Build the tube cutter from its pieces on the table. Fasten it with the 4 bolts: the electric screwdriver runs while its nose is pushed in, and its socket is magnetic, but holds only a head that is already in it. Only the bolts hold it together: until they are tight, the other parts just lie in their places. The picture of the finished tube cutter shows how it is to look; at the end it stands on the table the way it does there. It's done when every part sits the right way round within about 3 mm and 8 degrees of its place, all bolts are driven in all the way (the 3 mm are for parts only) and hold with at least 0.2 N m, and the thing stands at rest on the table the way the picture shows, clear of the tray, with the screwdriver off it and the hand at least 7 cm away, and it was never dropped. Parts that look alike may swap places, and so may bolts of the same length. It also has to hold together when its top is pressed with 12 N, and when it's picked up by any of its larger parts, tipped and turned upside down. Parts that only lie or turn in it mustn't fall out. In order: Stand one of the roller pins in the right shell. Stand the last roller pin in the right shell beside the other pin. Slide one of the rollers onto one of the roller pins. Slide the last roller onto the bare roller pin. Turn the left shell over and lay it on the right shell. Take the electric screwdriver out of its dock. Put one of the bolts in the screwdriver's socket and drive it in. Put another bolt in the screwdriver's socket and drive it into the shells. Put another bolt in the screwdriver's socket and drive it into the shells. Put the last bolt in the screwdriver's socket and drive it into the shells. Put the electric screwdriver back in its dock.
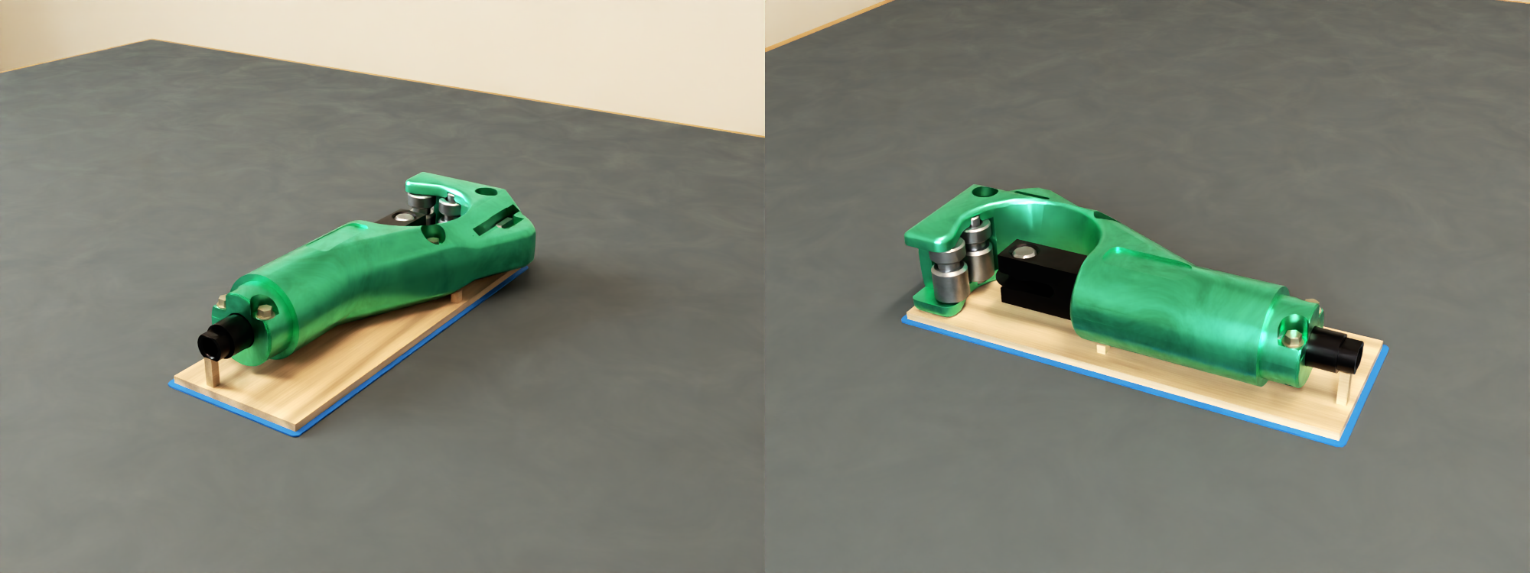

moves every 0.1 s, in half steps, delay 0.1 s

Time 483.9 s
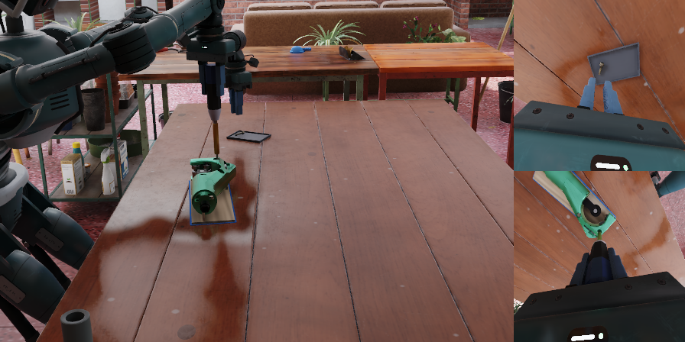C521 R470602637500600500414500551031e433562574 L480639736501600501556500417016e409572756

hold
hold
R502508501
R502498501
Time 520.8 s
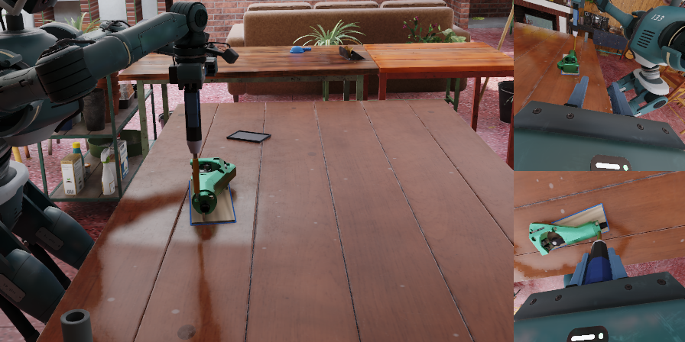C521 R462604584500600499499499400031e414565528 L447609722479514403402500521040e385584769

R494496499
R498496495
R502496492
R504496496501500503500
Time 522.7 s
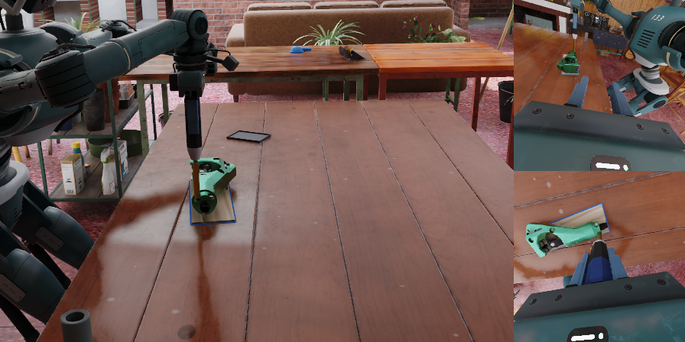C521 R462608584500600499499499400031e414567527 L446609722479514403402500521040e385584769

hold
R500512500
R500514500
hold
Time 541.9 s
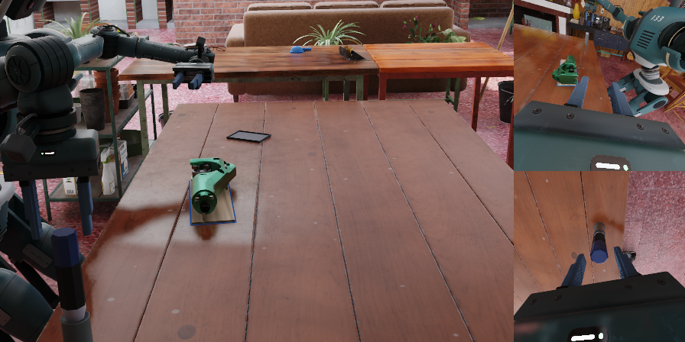C521 R432599441500600500401500488052e371571479 L445609697479514403402500521040e383584744

R500482500
R500494500
hold
hold
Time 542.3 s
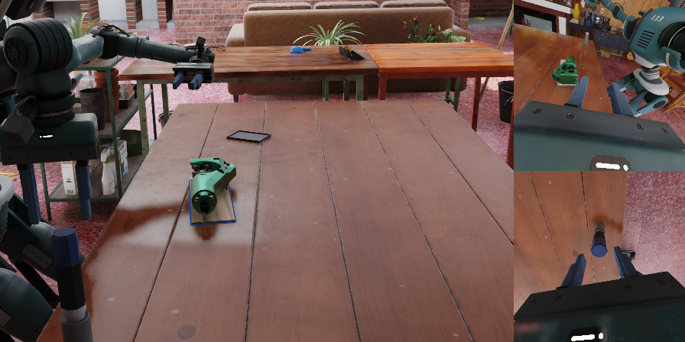C521 R432595441500600500401500488052e373568480 L445609697479514403402500521040e383584744

hold
hold
hold
hold
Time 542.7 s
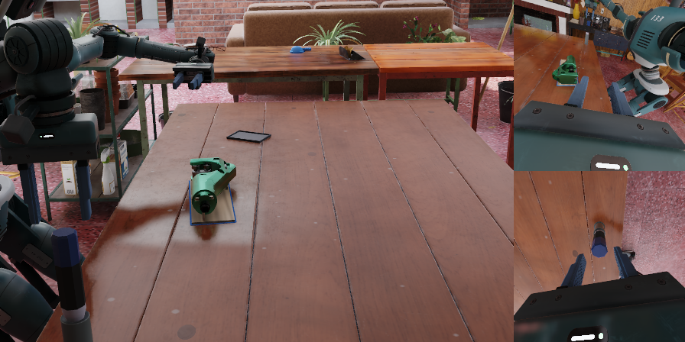C521 R432595441500600500401500488052e373568480 L445609697479514403402500521040e383584744

hold
hold
hold
hold
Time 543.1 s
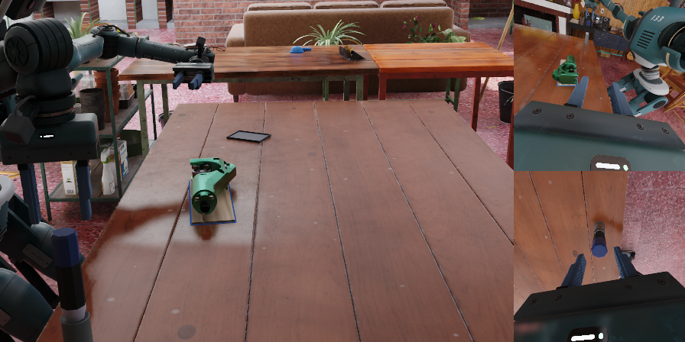C521 R432595441500600500401500488052e373568480 L445609697479514403402500521040e383584744

done
